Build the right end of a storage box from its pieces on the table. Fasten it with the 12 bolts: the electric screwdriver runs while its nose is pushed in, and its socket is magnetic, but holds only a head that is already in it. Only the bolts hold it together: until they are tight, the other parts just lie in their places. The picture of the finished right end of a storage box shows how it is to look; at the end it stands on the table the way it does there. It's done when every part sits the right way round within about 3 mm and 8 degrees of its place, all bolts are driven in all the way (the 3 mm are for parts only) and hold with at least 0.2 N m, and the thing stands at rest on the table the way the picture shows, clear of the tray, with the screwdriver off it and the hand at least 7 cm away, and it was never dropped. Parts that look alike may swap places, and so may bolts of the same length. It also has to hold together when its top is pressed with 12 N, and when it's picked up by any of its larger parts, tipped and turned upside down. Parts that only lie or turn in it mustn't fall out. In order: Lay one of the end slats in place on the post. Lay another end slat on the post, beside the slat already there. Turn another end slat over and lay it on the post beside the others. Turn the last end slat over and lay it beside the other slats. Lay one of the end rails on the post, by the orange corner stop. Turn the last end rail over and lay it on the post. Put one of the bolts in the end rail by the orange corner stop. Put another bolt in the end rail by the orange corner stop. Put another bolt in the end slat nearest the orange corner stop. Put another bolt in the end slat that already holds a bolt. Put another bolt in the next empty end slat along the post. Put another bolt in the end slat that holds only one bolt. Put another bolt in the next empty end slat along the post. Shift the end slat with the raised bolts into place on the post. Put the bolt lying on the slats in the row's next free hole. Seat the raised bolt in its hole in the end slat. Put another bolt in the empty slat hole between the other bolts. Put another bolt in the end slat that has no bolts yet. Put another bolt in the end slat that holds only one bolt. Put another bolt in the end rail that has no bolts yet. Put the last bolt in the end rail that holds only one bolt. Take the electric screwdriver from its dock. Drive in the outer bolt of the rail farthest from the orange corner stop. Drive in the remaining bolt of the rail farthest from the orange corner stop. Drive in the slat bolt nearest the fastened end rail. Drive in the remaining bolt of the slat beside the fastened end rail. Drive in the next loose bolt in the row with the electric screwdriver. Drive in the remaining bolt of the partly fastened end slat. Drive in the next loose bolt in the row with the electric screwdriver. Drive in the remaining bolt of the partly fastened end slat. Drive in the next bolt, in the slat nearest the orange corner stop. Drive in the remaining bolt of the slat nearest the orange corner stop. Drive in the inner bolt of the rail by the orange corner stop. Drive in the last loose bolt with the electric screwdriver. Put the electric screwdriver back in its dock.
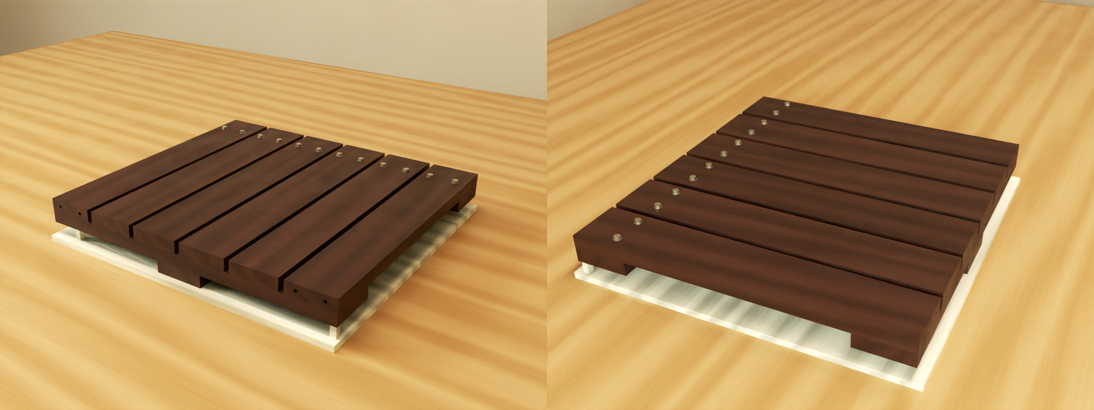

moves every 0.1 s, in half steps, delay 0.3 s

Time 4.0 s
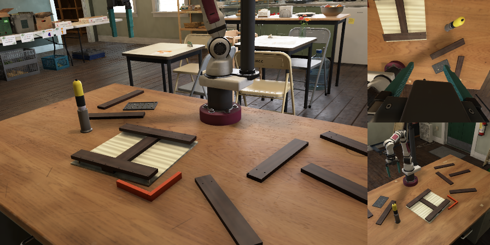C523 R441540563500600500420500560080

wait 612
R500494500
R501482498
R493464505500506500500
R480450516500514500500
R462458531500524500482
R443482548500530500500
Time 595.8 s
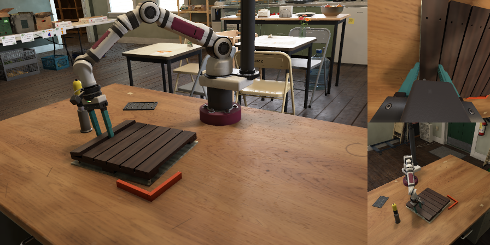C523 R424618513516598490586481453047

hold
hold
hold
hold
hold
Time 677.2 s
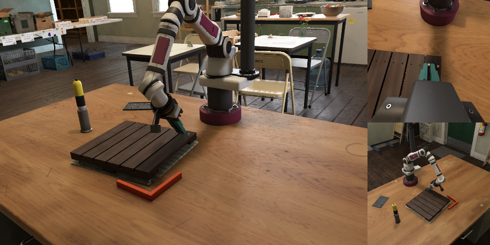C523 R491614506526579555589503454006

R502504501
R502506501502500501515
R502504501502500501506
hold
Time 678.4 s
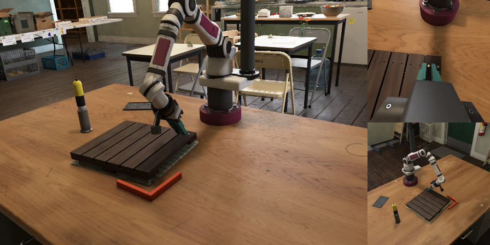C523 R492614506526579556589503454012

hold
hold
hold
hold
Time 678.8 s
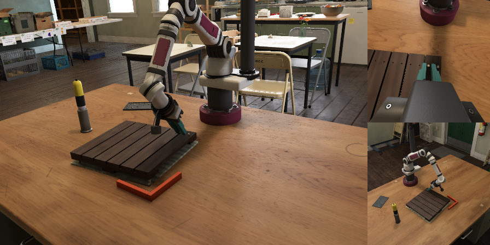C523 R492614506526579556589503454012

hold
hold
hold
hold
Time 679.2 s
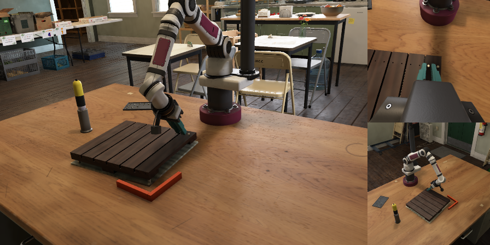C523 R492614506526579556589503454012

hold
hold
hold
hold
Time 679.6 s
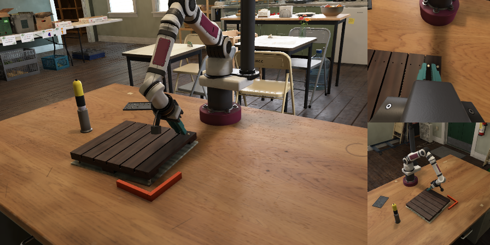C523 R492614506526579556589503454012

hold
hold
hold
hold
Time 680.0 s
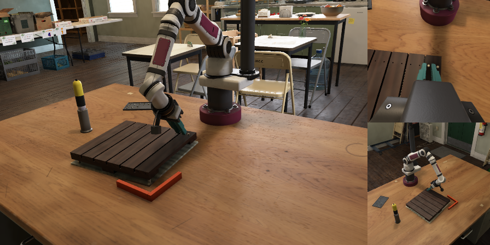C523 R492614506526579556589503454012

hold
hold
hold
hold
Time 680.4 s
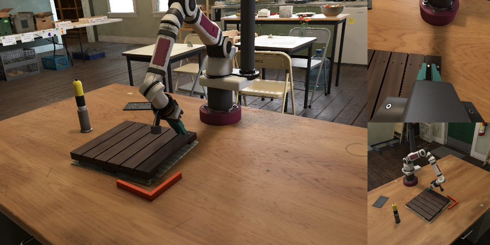C523 R492614506526579556589503454012

hold
hold
hold
hold
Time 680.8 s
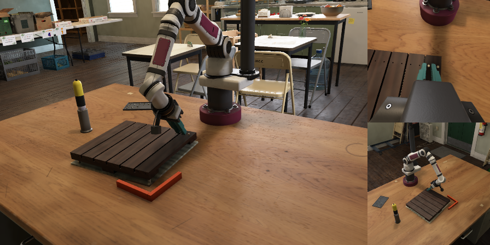C523 R492614506526579556589503454012

hold
hold
hold
hold
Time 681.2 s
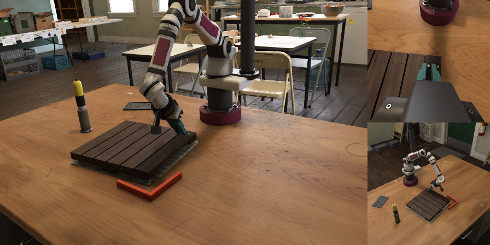C523 R492614506526579556589503454012

hold
hold
hold
hold
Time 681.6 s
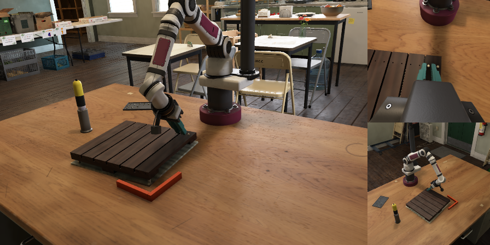C523 R492614506526579556589503454012

hold
hold
hold
hold
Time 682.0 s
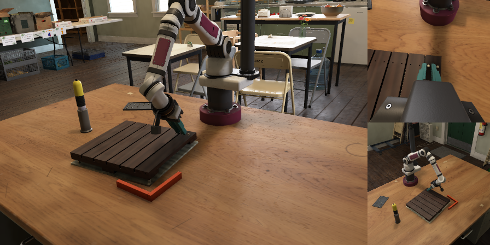C523 R492614506526579556589503454012

hold
hold
hold
hold
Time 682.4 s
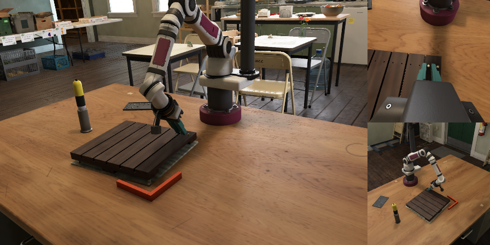C523 R492614506526579556589503454012

hold
hold
hold
hold
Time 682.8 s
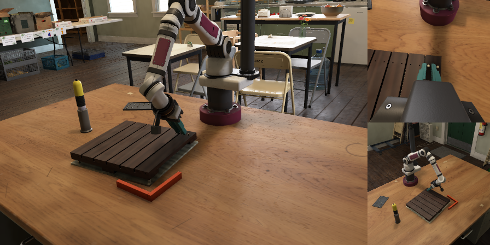C523 R492614506526579556589503454012

hold
hold
hold
hold
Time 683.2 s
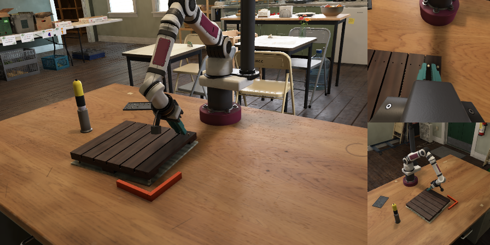C523 R492614506526579556589503454012

hold
hold
hold
hold
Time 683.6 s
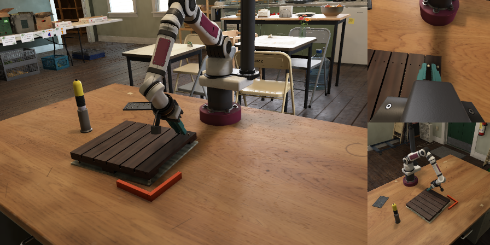C523 R492614506526579556589503454012

hold
hold
hold
hold
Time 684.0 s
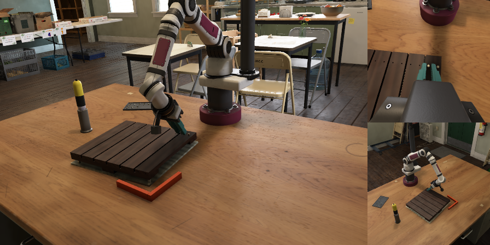C523 R492614506526579556589503454012

hold
hold
hold
hold
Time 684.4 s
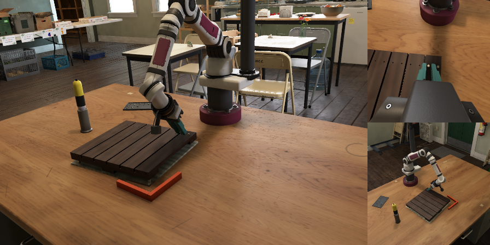C523 R492614506526579556589503454012

hold
hold
hold
hold
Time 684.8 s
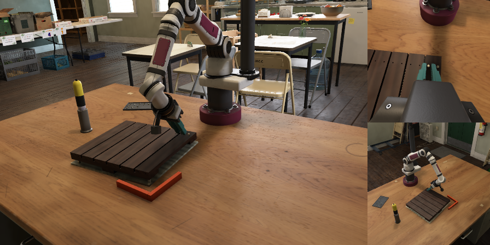C523 R492614506526579556589503454012

hold
hold
hold
hold
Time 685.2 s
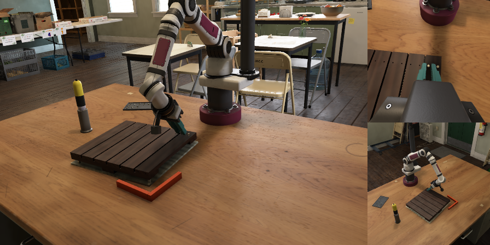C523 R492614506526579556589503454012

hold
hold
hold
hold
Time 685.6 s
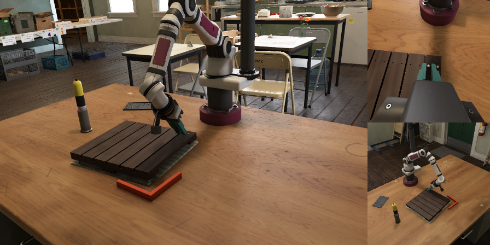C523 R492614506526579556589503454012

hold
hold
hold
hold
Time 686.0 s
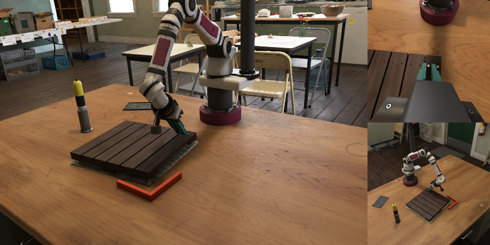C523 R492614506526579556589503454012

hold
hold
hold
hold
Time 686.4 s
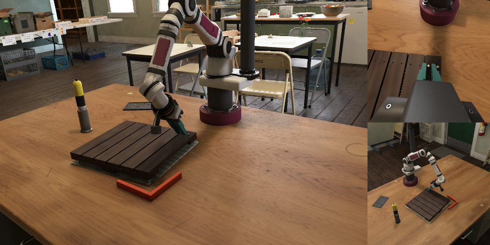C523 R492614506526579556589503454012

hold
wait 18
R500494500
R498482499498500499500
R490472510492498502500
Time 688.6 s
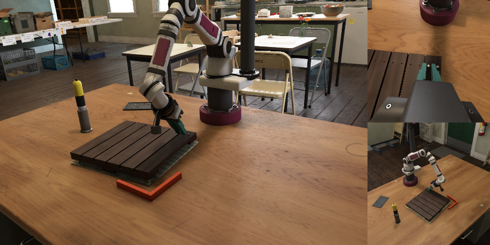C523 R492614506526579556589503454012

R471470532482494508500
R450474552475492511500
R435480567472492514500
R428486576469490515500
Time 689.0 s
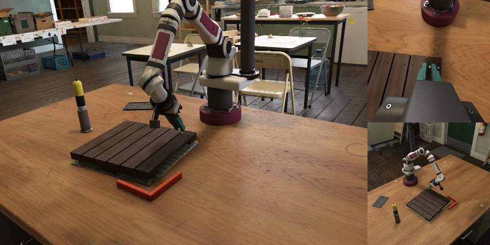C523 R489610509523583551590502455012

R426488580469490515500
R427490581469490515500
R429492586470490513500
R432494588470490513500
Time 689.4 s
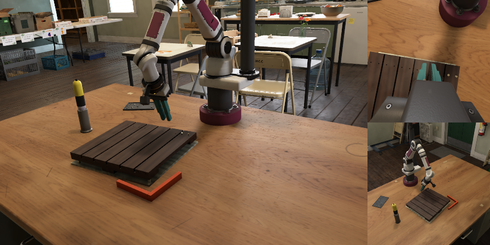C523 R475606523513594532592501460012

R439496589470490513500
R445498586473492512500
R452500578475492511500
R458502571478492511500
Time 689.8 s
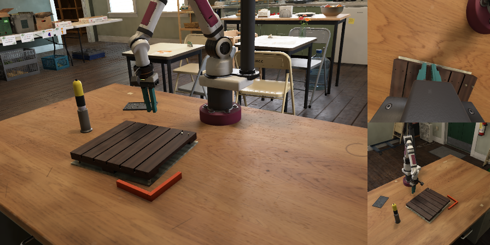C523 R461605541503600509594500466012

R463504566479494509500
R468506565480494507500
R471508564480494507500
R473510565480494507500
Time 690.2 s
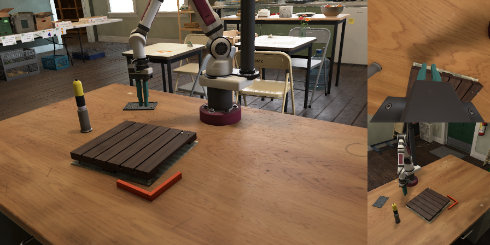C523 R453605556497600491595500470012

R474514570478494506500
R472516578476494507500
R472522587473494508500
R472526595468492507500
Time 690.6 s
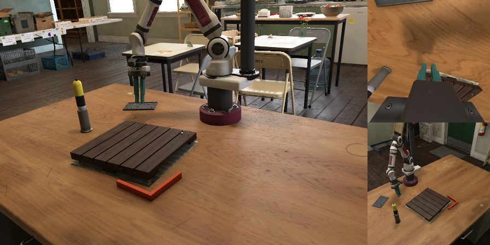C523 R447607569494597475597500474012

R474530600468492507500
R476530601468492507500
R479530598467492507500
R482530590467492507500
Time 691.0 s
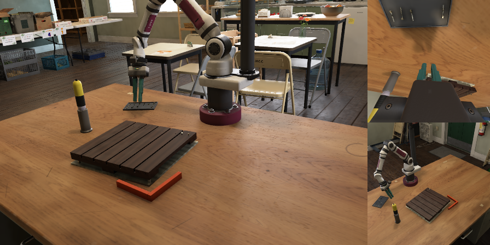C523 R442612588491588454598499480012

R483534580469494506500
R486534558477496503500
R492534530487498502500
R498528508496500503500
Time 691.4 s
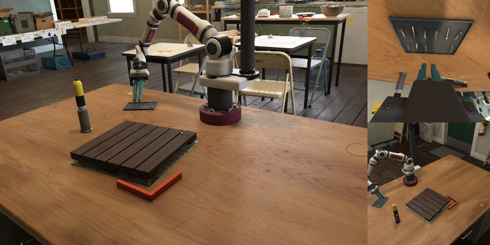C523 R438618606491574434599499486012

R500518500
R500506500
hold
hold
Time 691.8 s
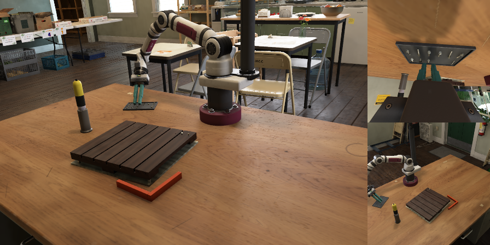C523 R437623610491570429599499487012

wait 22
R499504502
R497508501
R497508501
R500508500
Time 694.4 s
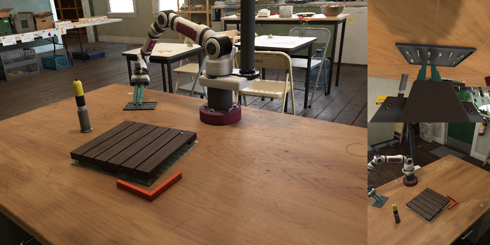C523 R437624610491571430599499486012

R500508500
R500508500
hold
R500504500500498500500
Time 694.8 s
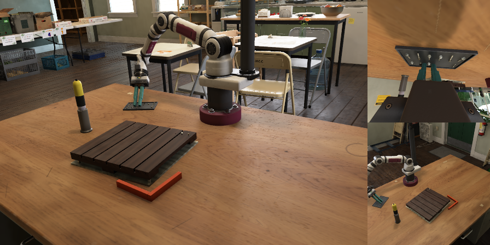C523 R437625610491570430599499486012

R500504500500498500488
hold
hold
hold
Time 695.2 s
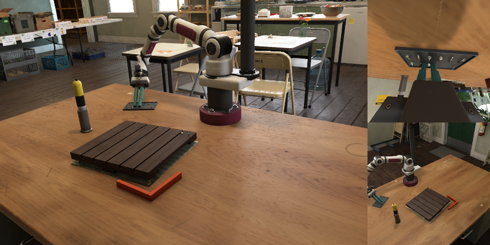C523 R436625610491570429599499487012

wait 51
R503500499
R502488501503500499500
R501474494505502498500
R505462475515504497500
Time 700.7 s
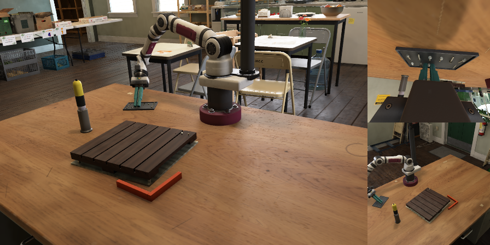C523 R436625610491570429599500487006

R510458449525506496500
R517458425532506495500
R520462410533506493500
R521468404533508493500
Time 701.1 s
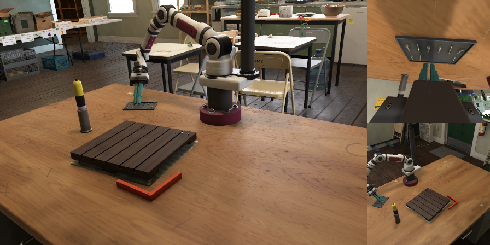C523 R437619605490578438599500484006

R521472404533508493500
R521472404533508493500
R523472410532508493500
R523476419527506492500
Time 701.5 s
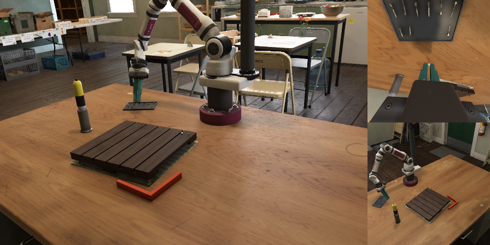C523 R442612587490591460598501478006

R523482426524506493500
R524486433522506494500
R526488437519506495500
R526490441519506495500
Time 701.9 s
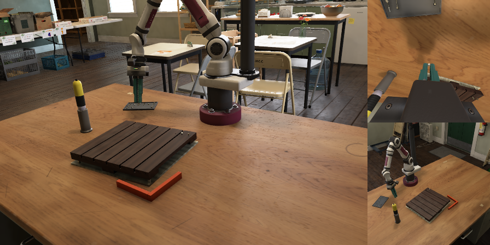C523 R446608570493598481596502473006

R530494441520506493500
R532496438521506491500
R538498432524506490500
R545500424526508490500
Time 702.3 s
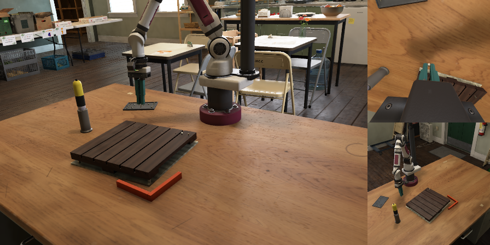C523 R452605558496600497595503470006

R553502417529508489500
R560504412530510487500
R563504412532510488500
R564502410530510487500
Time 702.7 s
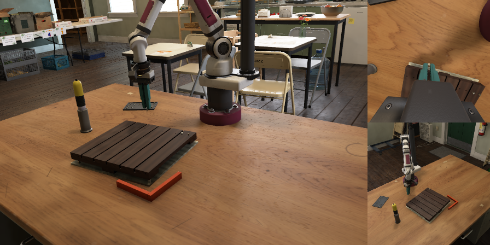C523 R461605543502599516594503466006

R564504410531510485500
R566508411532512484500
R563512416531512485500
R558516429528510486500
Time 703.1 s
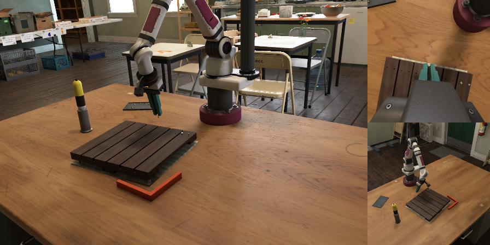C523 R474606524512592538592505460006

R548520447523508488500
R527526472514506492500
R509526491
R500518500
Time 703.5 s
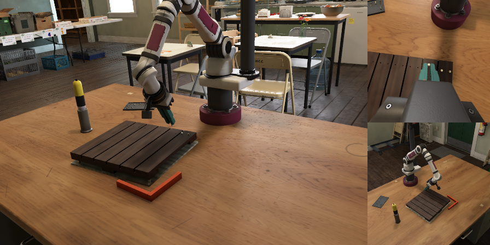C523 R485608510523580556590506456006

hold
hold
hold
hold
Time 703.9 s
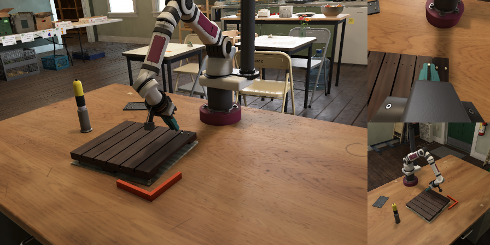C523 R486612509525579557589505455006

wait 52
R498500499
R497500498
R496502500
R497506501
R499508502
R500508500
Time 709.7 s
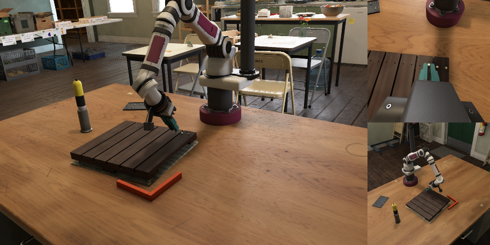C523 R486612509525579557589505455006

R500506500
R497502501
R498500503
R501500503
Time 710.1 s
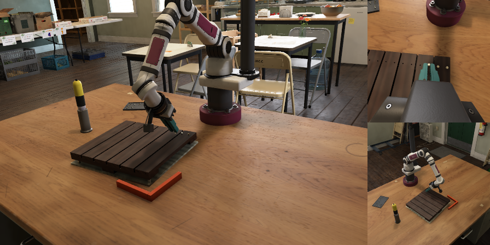C523 R486614509525578557589505455006

hold
R503502499
R501502498
R499500497
